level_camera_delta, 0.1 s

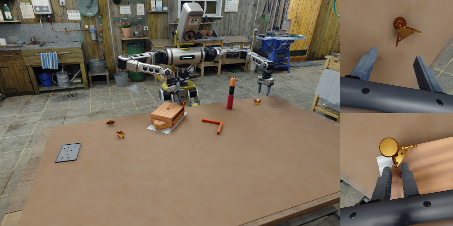R 59 546 1294, 36 91 -19, -43 -2 -90, 18. L 703 561 1498, 0 100 0, -48 0 88, 63. Base. Camera 1407, 0 44 90, 100 0 0

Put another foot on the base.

R497490503500500500513 L500500500
